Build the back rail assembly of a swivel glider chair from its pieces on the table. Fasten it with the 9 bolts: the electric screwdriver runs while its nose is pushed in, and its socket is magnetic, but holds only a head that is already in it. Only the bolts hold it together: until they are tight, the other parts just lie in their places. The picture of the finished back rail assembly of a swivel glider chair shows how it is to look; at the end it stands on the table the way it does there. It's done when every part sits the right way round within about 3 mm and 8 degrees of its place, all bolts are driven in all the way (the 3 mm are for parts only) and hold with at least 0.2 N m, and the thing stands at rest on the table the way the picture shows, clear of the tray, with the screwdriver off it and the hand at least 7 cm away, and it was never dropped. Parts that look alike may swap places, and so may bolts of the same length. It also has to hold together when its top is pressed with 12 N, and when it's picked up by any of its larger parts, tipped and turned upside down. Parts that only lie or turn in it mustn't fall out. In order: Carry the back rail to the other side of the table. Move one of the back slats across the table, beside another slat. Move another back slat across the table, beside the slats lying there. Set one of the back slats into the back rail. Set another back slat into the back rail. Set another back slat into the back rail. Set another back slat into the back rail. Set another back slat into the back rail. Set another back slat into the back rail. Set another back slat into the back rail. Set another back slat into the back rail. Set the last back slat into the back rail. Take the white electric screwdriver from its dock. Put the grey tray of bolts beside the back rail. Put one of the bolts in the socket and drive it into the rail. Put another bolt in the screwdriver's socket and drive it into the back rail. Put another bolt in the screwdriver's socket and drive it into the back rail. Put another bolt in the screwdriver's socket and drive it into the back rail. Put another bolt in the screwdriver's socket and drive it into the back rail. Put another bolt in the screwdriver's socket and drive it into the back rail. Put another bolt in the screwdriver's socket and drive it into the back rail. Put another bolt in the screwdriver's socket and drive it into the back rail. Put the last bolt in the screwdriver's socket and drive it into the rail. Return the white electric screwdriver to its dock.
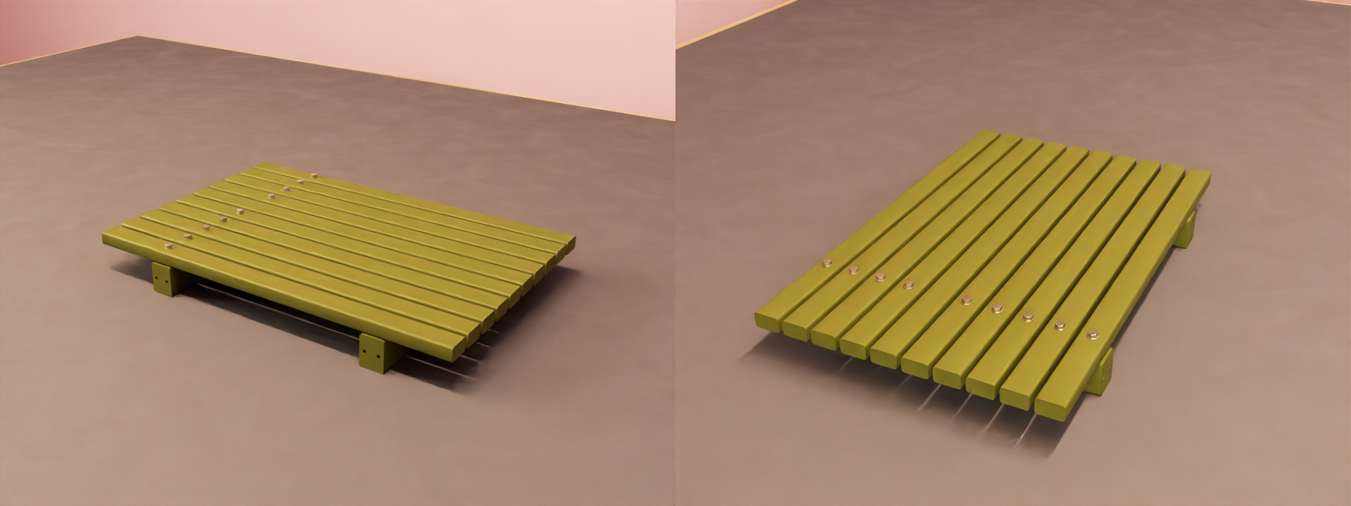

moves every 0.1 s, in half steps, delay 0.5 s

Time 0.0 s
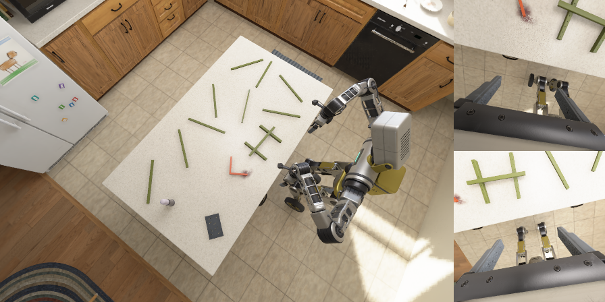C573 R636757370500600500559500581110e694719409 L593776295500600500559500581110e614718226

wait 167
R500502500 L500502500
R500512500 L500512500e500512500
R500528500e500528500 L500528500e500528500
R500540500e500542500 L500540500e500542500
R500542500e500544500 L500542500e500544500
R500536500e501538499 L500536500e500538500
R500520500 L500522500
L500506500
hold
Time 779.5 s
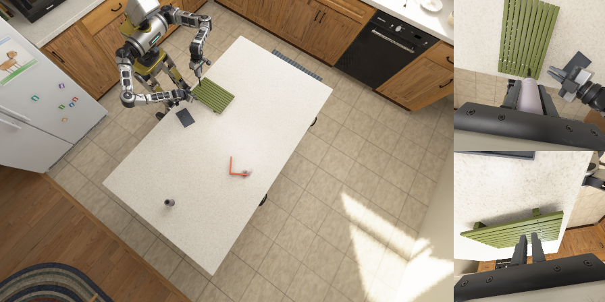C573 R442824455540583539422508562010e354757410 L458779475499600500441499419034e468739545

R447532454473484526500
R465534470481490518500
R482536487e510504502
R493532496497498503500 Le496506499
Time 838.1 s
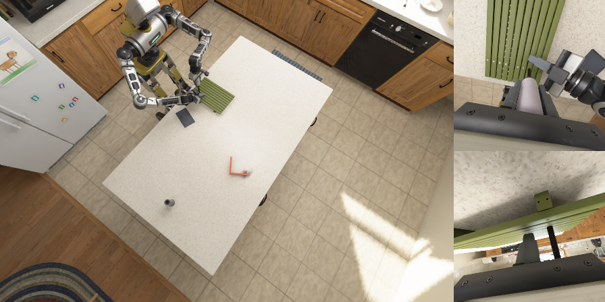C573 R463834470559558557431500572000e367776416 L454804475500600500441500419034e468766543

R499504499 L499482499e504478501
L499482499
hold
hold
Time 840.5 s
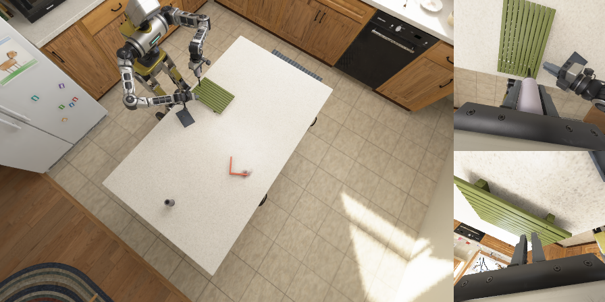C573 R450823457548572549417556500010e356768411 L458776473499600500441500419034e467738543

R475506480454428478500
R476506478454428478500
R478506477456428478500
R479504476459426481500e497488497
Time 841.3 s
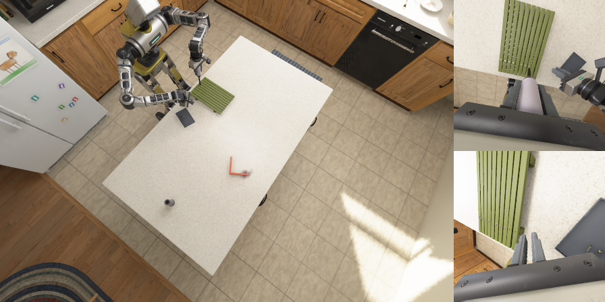C573 R440825448533588535497538407010e353764410 L458774473499600500441500419034e467736543

R479508478468418490500
R478508477469418491500
R478510480472418494500
R478510480476416498500
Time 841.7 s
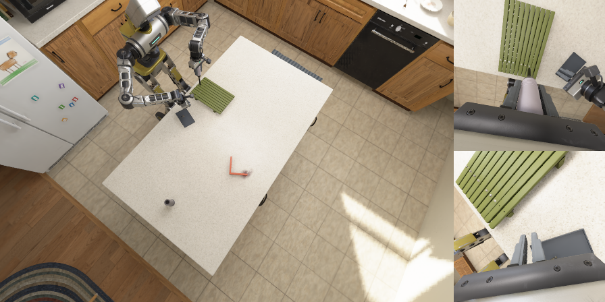C573 R436826443525593528548514413010e353763410 L458774473499600500441499419034e466737543

R478510480480414503500e508490500
R476512478482414504500
R478510477482414504500
R479510478482416504500
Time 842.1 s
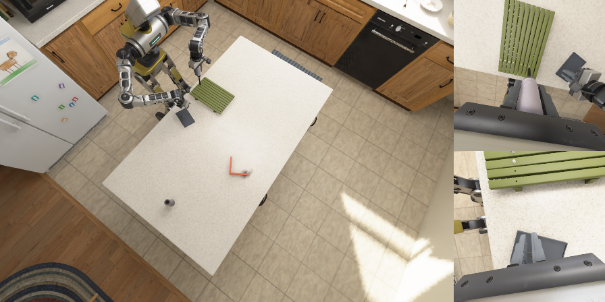C573 R431828438517597519590493457010e353762410 L458774473499600500441500419034e466737543

R480512480483422503500
R485516484486436503500e501494501
R489526491491460503500
R494534497496480501500
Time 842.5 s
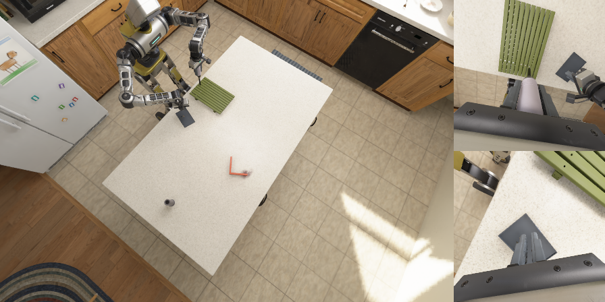C573 R425831433504599510595493530010e355760410 L458774473499600500441500419034e466737543

R494534500
R497524500
L499496501
hold
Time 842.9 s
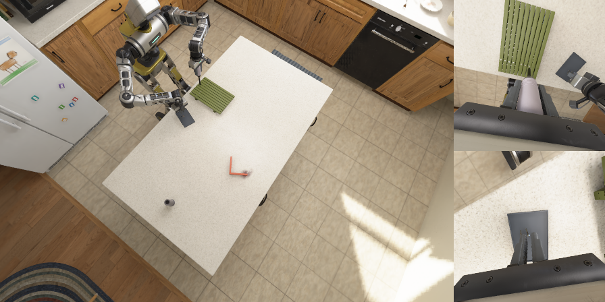C573 R422834430500600501571500570010e355760410 L458774473499600500441500419034e467735543

R500500500
hold
hold
hold
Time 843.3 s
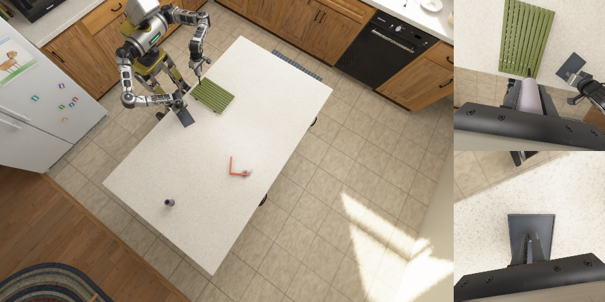C573 R421840430499600500569501572010e356762410 L458774473499600500441500419034e467736543

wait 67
R500506500
R499516499500502500500
R499520499
R500516500500502500500
R503508500
hold
R500500500
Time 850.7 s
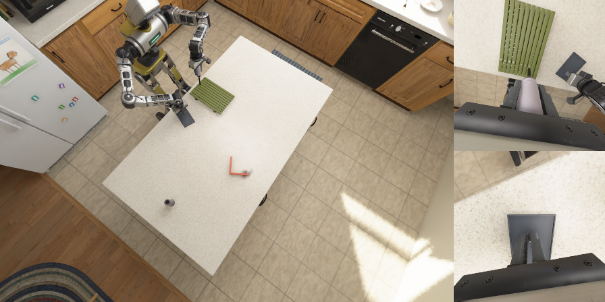C573 R421841430499600500569500572010e356763411 L458774473499600500441500419034e467736543

R500500500500500500490
hold
hold
hold
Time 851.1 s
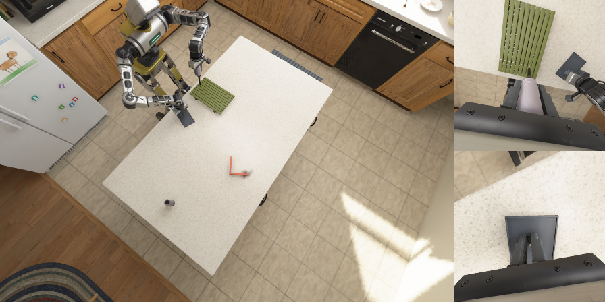C573 R422844429499600500570501571010e357764411 L458774473499600500441500419034e467736543

hold
hold
hold
hold
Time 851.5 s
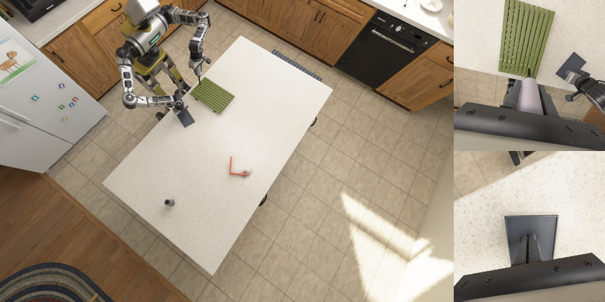C573 R422844429499600500570501571002e357764411 L458774473499600500441500419034e467736543

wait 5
R499490501
R499468504
R503452509504512499500
R510454516513542496500
R515466521523568495500
R518478524527578493500
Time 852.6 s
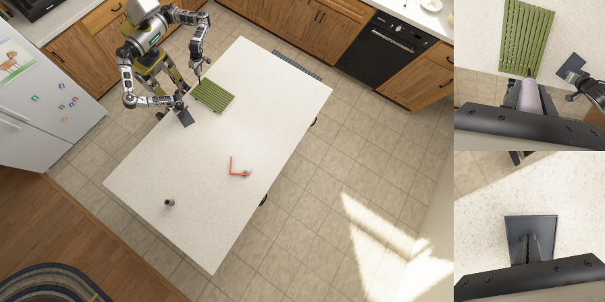C573 R422843430499600500570500571002e356764411 L458774473499600500441500419034e467736543

R518484524528582495500e480500497
R519484526528584495500
R521482524528584495500
R521484524530582496500
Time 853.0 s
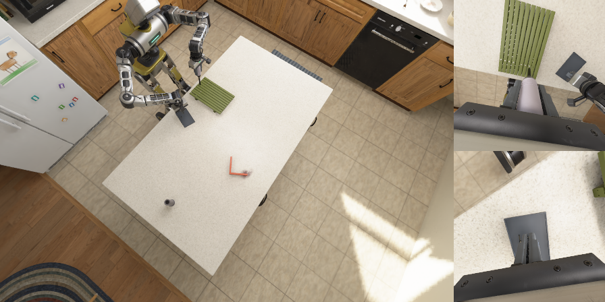C573 R423834433503600509587493548002e354762410 L458774473499600500441500419034e467736543

R519486526533580502500
R518486524539576509500e489502500
R517486526546572513500
R517486526549572513500
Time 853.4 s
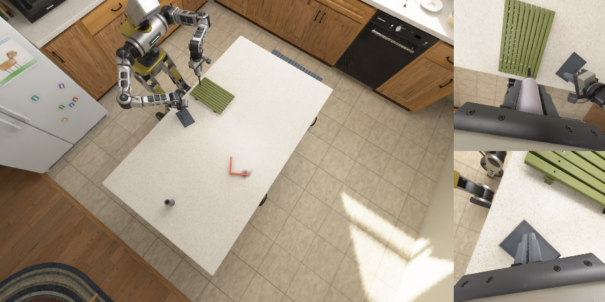C573 R428830438518596523598486485002e349763410 L458774473499600500441500419034e467736543

R518486524549572513500
R519486523546572513500
R519488523549570516500e487502501
R519486523552566519500
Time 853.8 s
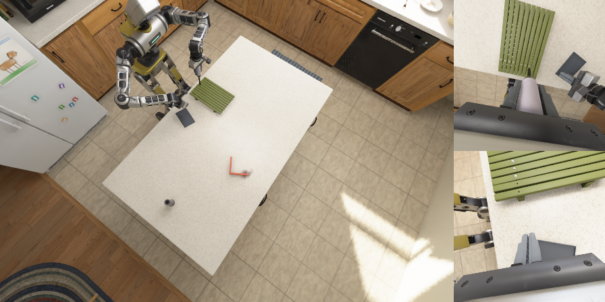C573 R432827444530588536573504431002e346764410 L458774473499600500441500419034e467736543

R518490524556562523500
R517494526562556526500
R517494526565552529500
R517494526565550529500
